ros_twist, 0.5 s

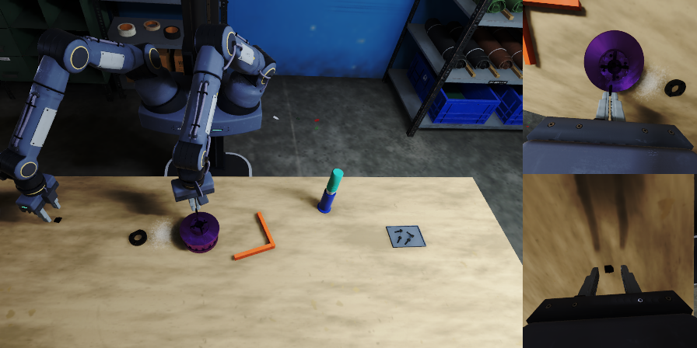R 526 -439 40, 0 0 -100, -97 25 0, 40. L 546 0 100, 0 0 -100, 30 -95 0, 4. Base. Camera 1146 89 987, -63 10 -77, 6 99 8

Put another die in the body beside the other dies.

right_twist: {linear: {x: 0.000, y: 0.000, z: 0.000}, angular: {x: 0.00, y: 0.00, z: 0.00}}
right_gripper: {position: 0.040}
left_twist: {linear: {x: 0.002, y: -0.004, z: -0.009}, angular: {x: 0.00, y: 0.00, z: 0.01}}
left_gripper: {position: 0.000}
cmd_vel: {linear: {x: 0.000, y: 0.000}, angular: {z: 0.000}}
